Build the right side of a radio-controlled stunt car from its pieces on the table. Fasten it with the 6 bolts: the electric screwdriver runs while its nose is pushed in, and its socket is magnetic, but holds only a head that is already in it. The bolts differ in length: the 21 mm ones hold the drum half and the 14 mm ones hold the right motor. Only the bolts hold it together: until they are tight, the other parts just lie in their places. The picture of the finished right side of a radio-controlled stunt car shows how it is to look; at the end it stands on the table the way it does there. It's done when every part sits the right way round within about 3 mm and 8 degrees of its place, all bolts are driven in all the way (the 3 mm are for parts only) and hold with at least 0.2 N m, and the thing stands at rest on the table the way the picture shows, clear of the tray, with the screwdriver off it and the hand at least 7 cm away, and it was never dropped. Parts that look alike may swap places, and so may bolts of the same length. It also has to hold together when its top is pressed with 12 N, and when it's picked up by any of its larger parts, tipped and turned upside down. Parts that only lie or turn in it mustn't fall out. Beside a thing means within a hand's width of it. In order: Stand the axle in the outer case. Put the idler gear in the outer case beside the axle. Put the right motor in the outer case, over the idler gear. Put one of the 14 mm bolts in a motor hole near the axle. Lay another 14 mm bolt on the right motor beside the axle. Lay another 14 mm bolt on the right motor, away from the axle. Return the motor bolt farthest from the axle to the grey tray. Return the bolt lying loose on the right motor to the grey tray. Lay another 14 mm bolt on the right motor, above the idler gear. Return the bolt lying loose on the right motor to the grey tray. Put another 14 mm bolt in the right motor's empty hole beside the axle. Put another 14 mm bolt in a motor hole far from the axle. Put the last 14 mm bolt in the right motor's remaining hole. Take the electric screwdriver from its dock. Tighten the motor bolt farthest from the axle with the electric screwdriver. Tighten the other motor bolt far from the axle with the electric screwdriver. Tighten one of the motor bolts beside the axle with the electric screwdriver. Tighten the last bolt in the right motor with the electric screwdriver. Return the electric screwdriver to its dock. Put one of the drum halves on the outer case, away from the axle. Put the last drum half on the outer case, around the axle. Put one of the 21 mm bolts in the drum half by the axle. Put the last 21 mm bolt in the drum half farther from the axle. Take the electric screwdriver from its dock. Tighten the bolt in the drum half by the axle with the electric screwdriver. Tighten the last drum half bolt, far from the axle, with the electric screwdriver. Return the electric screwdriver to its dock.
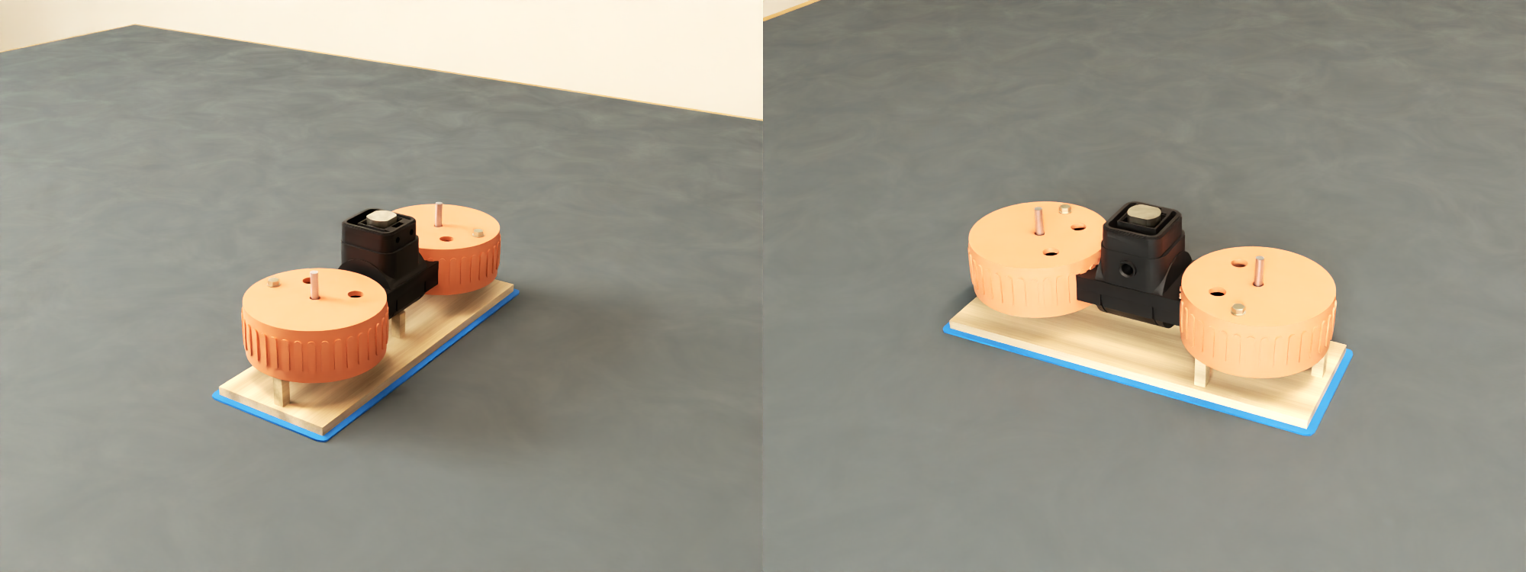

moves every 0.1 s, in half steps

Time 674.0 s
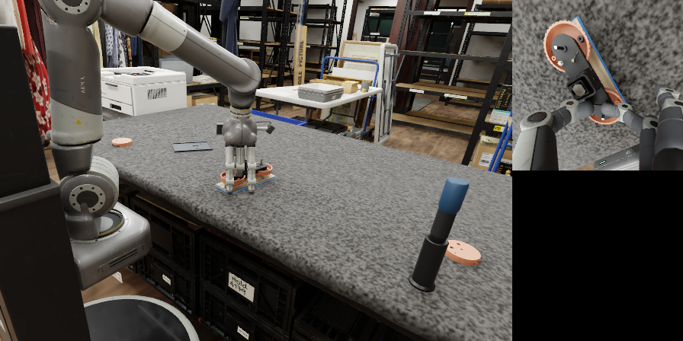C524 R489595470498599513515513402009t500482658i530603673m500515660r470603672e411490417

R502500501500510500500m500495498
R500500500500508500500
R500500500500506500500
hold
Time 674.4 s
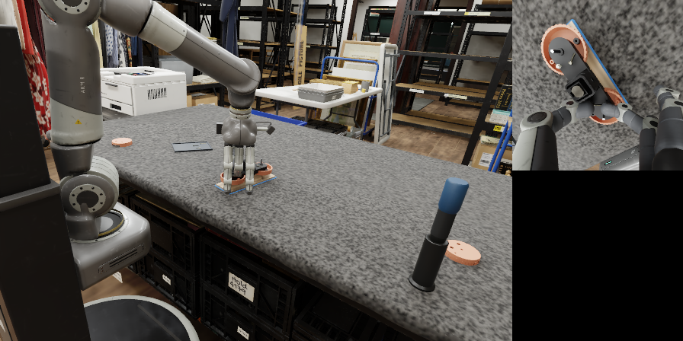C524 R489595470498599513510513401009t500482658i530603673m500515660r470603672e410490417

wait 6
Rm500495497
hold
hold
hold
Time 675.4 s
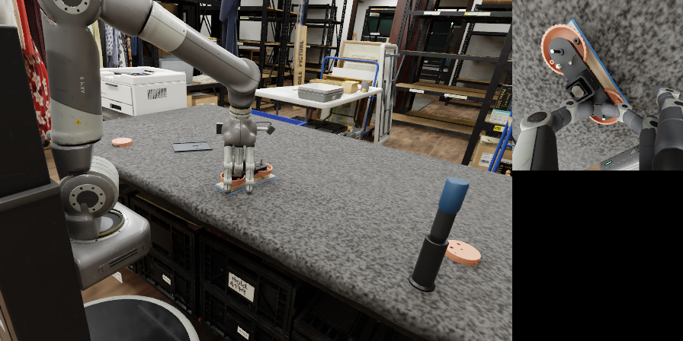C524 R489595470498599513510513401009t500482658i530603673m500515660r470603672e410490417

hold
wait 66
R501500503
R500498504
R499498506
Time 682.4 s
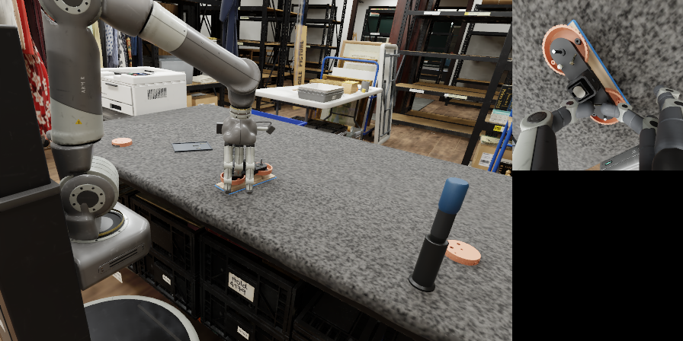C524 R489595470498599513510513401009t500482658i530603673m500515660r470603672e411490417

R498498508
R499498511
R499496513
R499494513
